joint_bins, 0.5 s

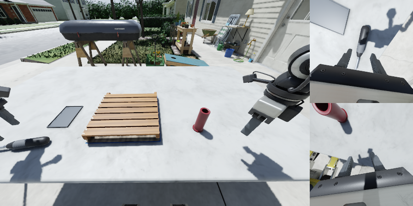R joints 128 76 -119 125 -78 91 15, 337 -311 127, 0 0 -100, 53 -85 0, 52. L joints 27 98 -26 100 -83 90 -73, 340 507 107, 1 0 -100, -98 -19 -1, 56. Torso joints 282. Base. Head 0 40. Camera 125 0 405, 77 0 -64, 0 -100 0

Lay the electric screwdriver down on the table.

128 128 128 128 128 128 128 120 128 128 130 128 128 130 128 129 128 128 128 128 128 128
